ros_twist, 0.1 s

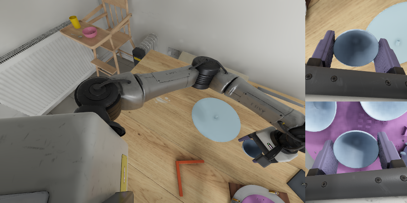R 576 -161 46, 26 -20 -95, -50 -86 4, 66. L 539 100 168, -17 -3 -98, -26 97 1, 66. Base. Camera 165 66 635, 4 49 -87, 100 -8 0

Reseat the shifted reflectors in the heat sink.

right_twist: {linear: {x: 0.000, y: -0.001, z: 0.000}, angular: {x: 0.05, y: 0.04, z: 0.00}}
right_gripper: {position: 0.055}
left_twist: {linear: {x: 0.000, y: 0.000, z: 0.000}, angular: {x: 0.00, y: 0.00, z: 0.00}}
left_gripper: {position: 0.055}
cmd_vel: {linear: {x: 0.000, y: 0.000}, angular: {z: 0.00}}
